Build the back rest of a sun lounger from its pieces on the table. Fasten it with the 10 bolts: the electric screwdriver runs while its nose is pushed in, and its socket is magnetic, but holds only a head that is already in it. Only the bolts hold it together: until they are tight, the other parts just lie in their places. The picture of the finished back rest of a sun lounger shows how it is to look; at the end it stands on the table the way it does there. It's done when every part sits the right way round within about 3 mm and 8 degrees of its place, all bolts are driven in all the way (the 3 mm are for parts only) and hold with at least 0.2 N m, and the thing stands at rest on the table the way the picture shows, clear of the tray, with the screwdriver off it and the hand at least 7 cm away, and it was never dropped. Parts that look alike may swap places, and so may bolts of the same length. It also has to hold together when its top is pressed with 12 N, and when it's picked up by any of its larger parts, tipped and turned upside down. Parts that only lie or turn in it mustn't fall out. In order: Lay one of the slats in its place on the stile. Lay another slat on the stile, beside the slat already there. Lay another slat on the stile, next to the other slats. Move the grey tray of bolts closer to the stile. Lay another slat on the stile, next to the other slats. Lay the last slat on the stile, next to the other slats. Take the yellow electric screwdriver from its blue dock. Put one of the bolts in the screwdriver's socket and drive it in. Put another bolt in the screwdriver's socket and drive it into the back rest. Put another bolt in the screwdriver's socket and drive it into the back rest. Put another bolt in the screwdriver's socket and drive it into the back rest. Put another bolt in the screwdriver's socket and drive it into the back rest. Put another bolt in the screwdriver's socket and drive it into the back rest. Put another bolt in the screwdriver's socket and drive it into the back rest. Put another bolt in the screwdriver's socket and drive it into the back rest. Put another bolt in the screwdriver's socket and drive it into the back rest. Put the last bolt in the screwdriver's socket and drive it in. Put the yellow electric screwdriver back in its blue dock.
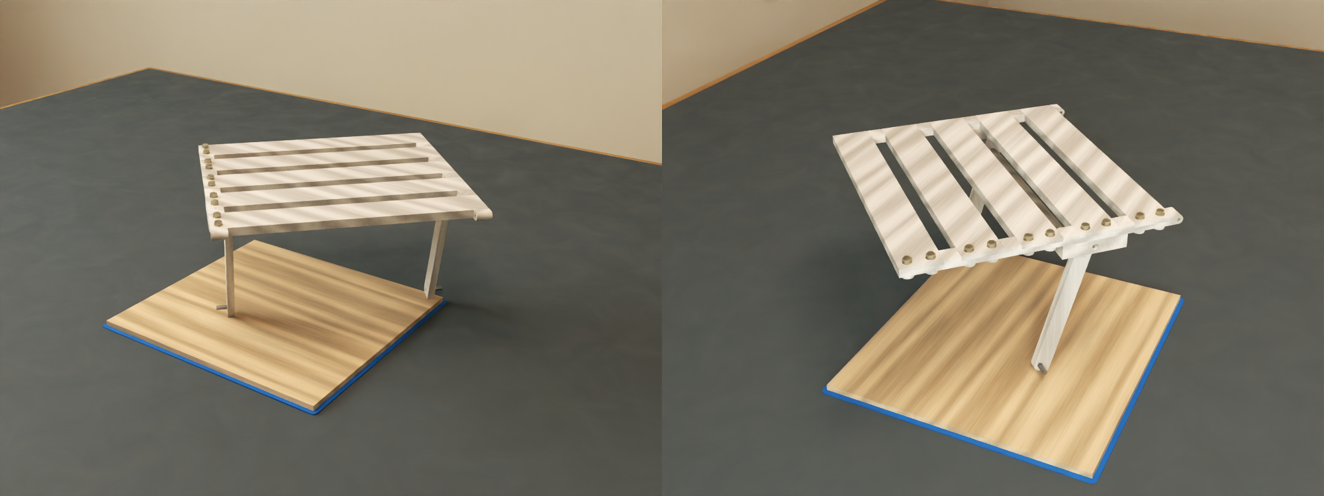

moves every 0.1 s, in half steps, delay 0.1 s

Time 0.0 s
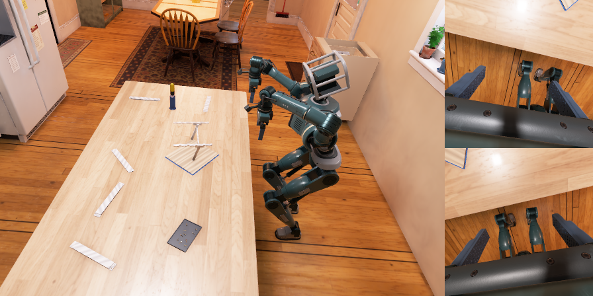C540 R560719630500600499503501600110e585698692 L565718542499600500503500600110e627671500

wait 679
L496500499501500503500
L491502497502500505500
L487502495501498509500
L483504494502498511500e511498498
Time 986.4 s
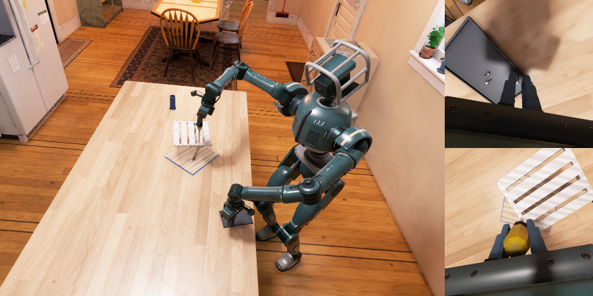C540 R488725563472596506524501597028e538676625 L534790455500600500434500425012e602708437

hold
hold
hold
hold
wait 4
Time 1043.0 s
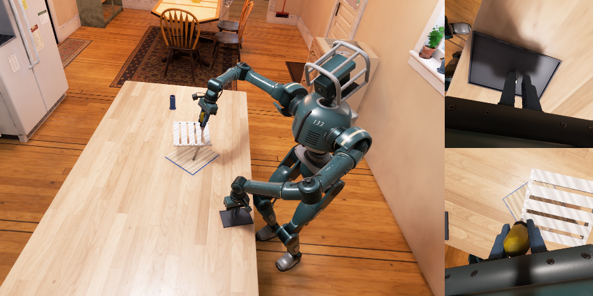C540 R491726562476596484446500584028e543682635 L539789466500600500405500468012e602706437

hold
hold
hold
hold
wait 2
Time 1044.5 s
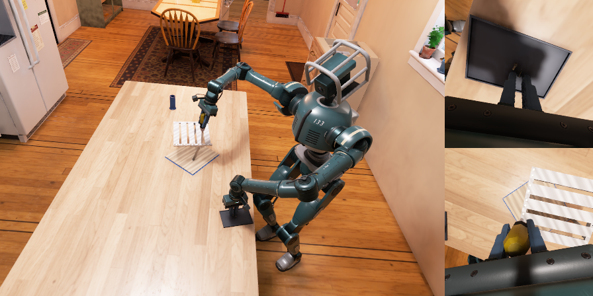C540 R492728562476596484446500584028e543682635 L538793471500600500405500468012e599708441

R500500500
hold
hold
L500498500500500500495
hold
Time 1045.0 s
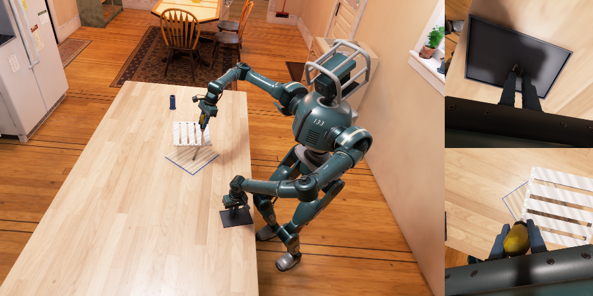C540 R492729562476596484446500584028e543682635 L538793471500600500405500468012e599708441

hold
hold
L498500499
L492500497500500500497
L488500498
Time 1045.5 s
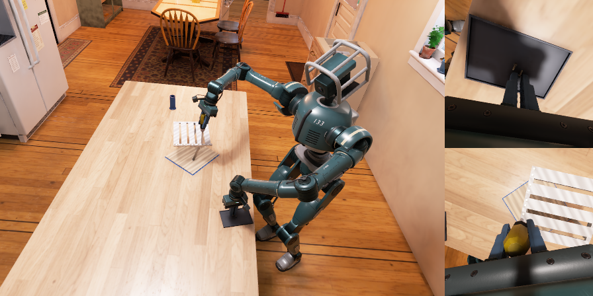C540 R492729562476596484446500584028e543682635 L537793471500600500405500468006e599708441

L484500496
L487500495500500500506
L492500497
L498500499500500500514
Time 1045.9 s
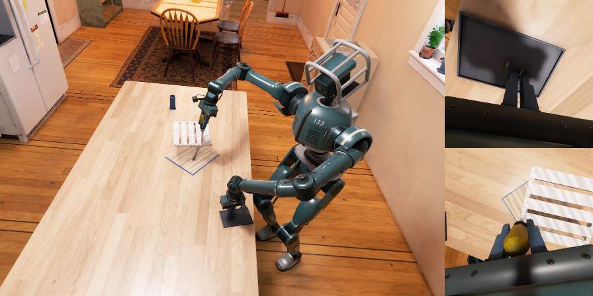C540 R492729562476596484446500584028e543682635 L534793470500600500405500468006e598708443

L500500500500500500506
hold
hold
hold
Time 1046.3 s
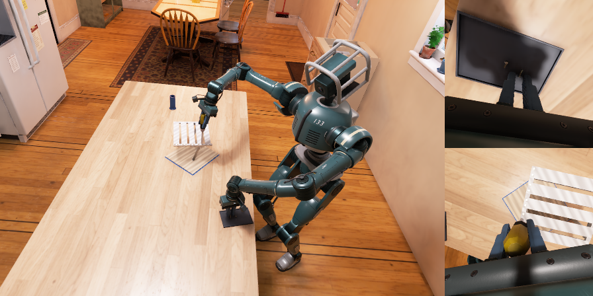C540 R492728562476596484446500584028e543682635 L534793470500600500405500468012e598708443

hold
L503500492
L505502481
L504502476
L505502481
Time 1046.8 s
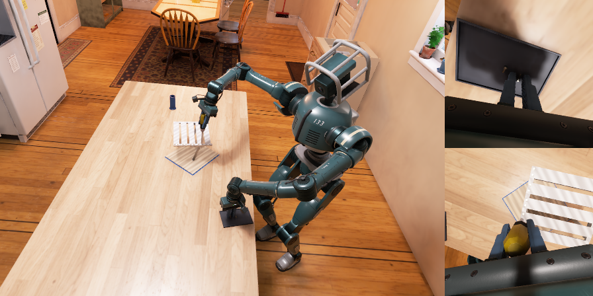C540 R492728562476596484446500584028e543682635 L535793468500600500405500468012e599708442

L505502487
L503502492
L501502498
hold
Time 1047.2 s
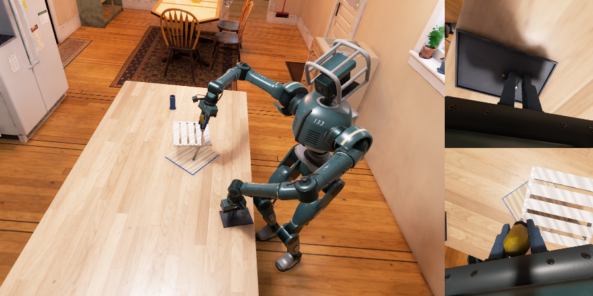C540 R492728562476596484446500584028e543682635 L535793465500600500405500468012e600708441

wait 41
L500502500500500500488
hold
R502500501
R502502501
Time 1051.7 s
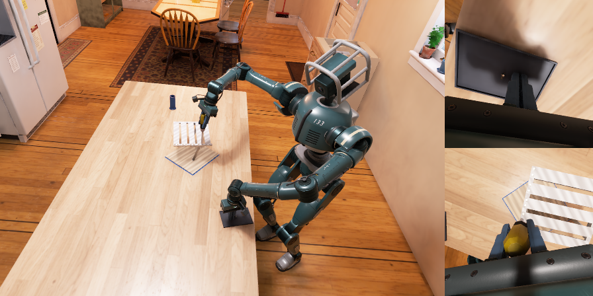C540 R492728562476596484446500584028e543682635 L535793465500600500405500468002e600708441

hold
R501502498
R501504498
R500506500
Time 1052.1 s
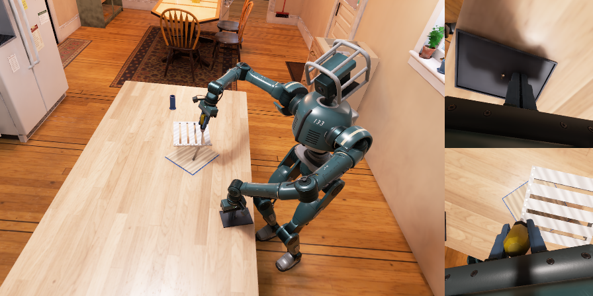C540 R492729562475596484446500584028e543682635 L535793465500600500405500468002e600708441

R500506500
R500510500
R500512500
hold
R500510500
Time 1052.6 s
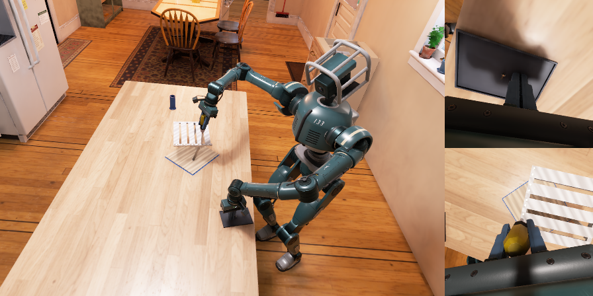C540 R492730562475596484446500584028e543682635 L535793465500600500405500468002e600709441

hold
R500510500
hold
hold
